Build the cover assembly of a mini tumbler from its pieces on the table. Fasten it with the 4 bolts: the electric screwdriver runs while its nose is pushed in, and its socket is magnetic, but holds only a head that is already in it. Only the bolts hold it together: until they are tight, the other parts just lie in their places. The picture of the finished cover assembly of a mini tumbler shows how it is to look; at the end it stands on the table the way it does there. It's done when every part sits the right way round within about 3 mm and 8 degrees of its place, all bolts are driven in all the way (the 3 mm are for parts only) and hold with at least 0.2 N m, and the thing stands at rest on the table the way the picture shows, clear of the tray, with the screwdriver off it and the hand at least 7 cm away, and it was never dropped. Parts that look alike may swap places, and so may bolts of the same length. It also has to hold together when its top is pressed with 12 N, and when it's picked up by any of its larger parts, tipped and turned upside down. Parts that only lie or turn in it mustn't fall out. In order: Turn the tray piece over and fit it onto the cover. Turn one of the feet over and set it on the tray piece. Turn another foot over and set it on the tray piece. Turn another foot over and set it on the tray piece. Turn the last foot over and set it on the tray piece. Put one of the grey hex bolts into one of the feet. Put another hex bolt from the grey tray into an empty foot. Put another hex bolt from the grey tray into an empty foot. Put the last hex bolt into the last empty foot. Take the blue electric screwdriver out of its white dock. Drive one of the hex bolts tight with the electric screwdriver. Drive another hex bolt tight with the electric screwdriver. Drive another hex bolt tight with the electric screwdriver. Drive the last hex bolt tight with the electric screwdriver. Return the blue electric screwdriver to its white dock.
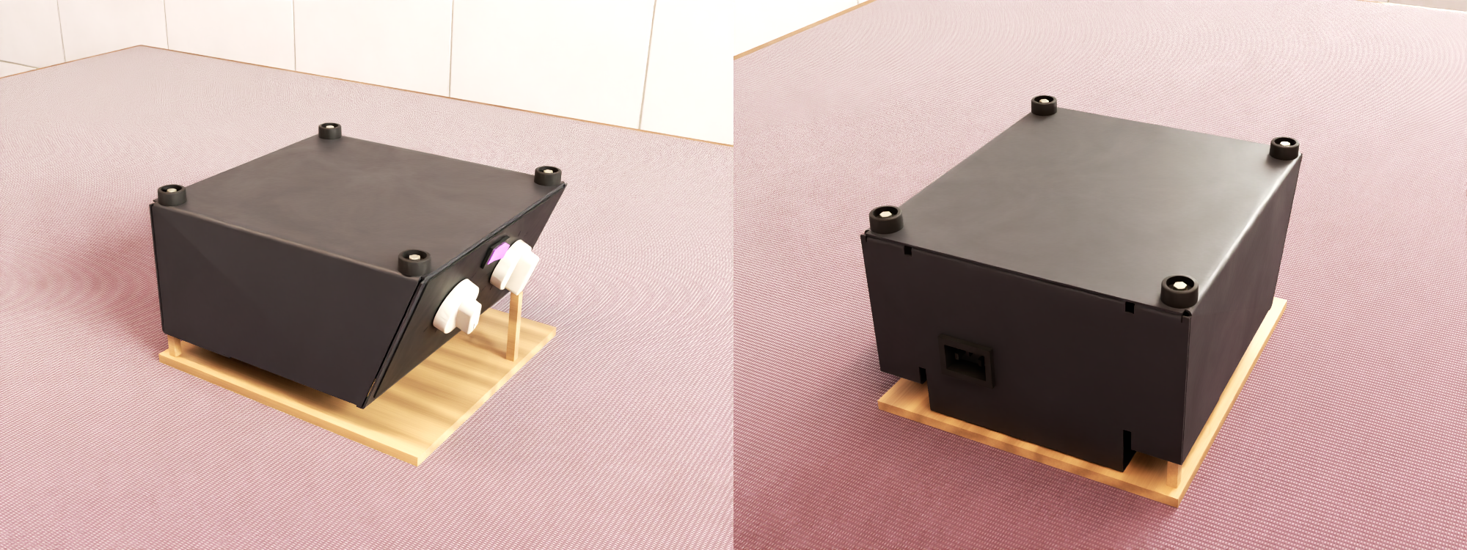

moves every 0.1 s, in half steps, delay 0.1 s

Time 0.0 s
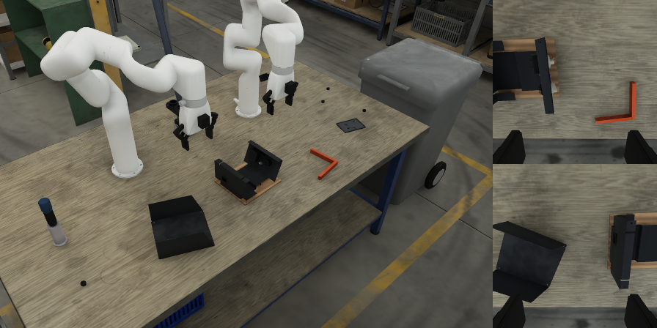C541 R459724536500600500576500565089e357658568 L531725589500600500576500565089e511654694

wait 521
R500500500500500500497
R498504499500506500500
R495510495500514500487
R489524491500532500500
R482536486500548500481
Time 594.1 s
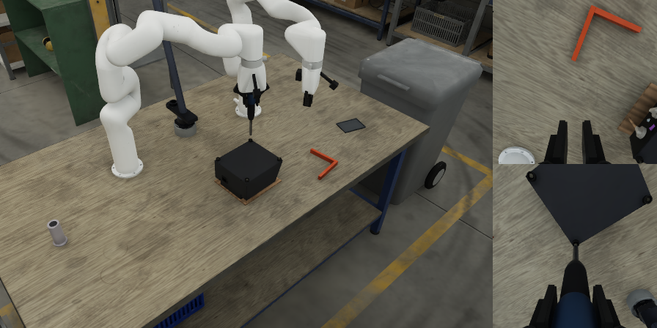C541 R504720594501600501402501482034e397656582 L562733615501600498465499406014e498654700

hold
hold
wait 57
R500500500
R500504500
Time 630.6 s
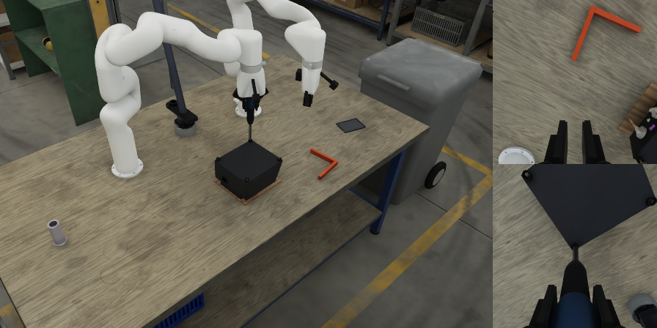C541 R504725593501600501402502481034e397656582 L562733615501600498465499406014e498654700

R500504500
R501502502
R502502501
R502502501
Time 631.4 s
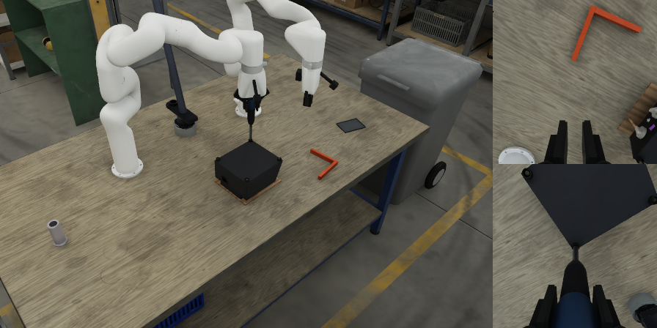C541 R505726593501600501402501481034e398656582 L562733615501600498465499406014e498654700

hold
hold
hold
hold
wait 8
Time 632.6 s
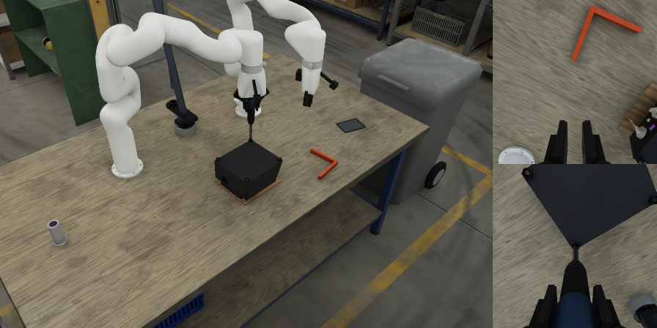C541 R505726593501600502402501481034e398656582 L562733615501600498465499406014e498654700

hold
hold
R501500498
hold
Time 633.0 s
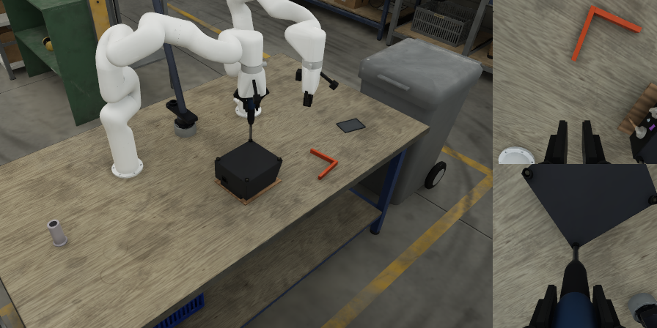C541 R505726593501600502402501481034e398656582 L562733615501600498465499406014e498654700

R501500496
hold
hold
R500500500
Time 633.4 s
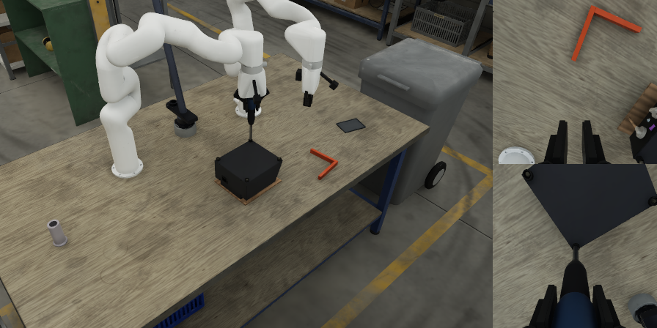C541 R505726593501600502402501481034e398656582 L562733615501600498465499406014e498654700

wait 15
R500502500
R498504501
R499508502
hold
R500508500
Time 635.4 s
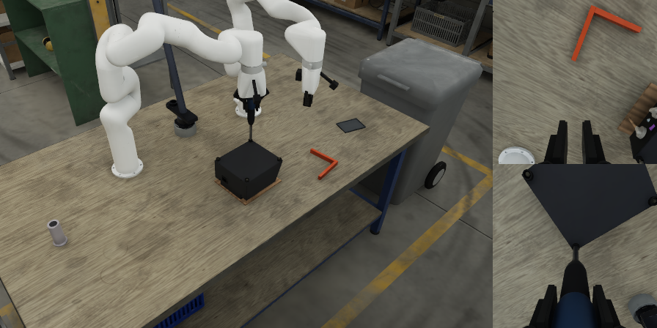C541 R504726593501600501402501481034e398656582 L562733615501600498465499406014e498654700

R499508498
hold
R500510500
hold
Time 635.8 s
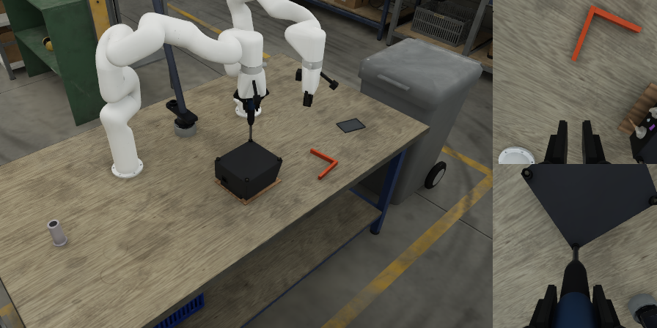C541 R505726593501600501402501481034e398656582 L562733615501600498465499406014e498654700

hold
hold
R499510498
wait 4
R500510500
hold
hold
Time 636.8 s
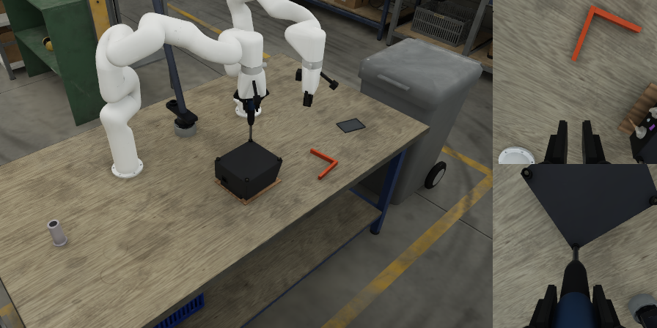C541 R505727593501600502402501481034e398656582 L562733615501600498465499406014e498654700

hold
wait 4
R499510498
hold
hold
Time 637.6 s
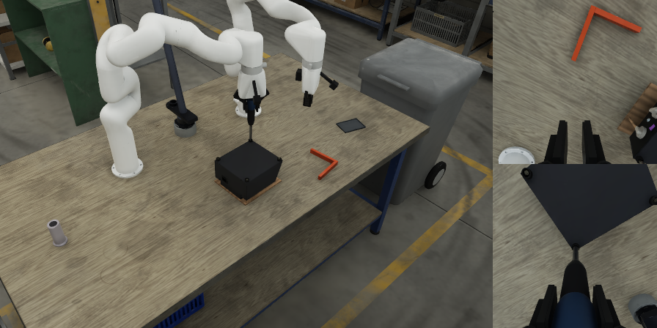C541 R505727593501600502402501481034e398656582 L562733615501600498465499406014e498654700

hold
hold
hold
R500512500
hold
R500510500
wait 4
R499510498
hold
hold
hold
